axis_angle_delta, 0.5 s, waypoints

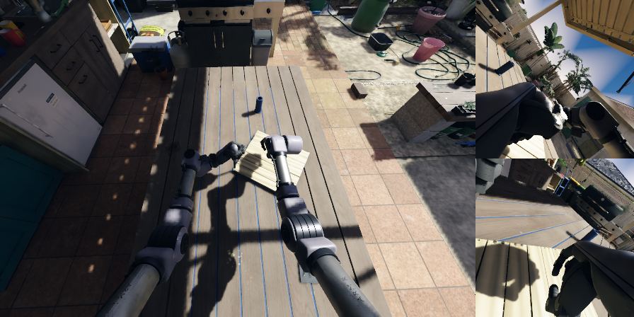R 690 -151 823, 0 1 -100, 93 38 0, 5, tips 16 32 108, 22 61 109, 5 43 74, -11 40 66, -27 38 59. L 601 -44 953, -31 -95 10, -95 30 -7, 0, tips 35 -62 103, 21 -36 70, 5 -35 69, -11 -31 64, -26 -32 58. Base. Head 0 60. Camera 227 0 1560, 50 0 -87, 0 -100 0

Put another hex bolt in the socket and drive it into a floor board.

right position: -0.1 0.0 0.0; thumb: -0.1 0.0 0.0; index: 0.0 0.0 0.0; middle: 0.0 0.0 0.0; ring: 0.0 0.0 0.0; little: 0.0 0.0 0.0
left position: -0.1 0.1 -0.4; rotation: -0.77 0.59 -0.23 0.3; thumb: -0.1 -0.2 0.0; index: -0.1 -0.8 -1.4; middle: 0.2 -0.8 -1.1; ring: 0.1 -1.3 -0.9; little: 0.0 -0.9 -0.9
base: 0.0 0.0 0.0
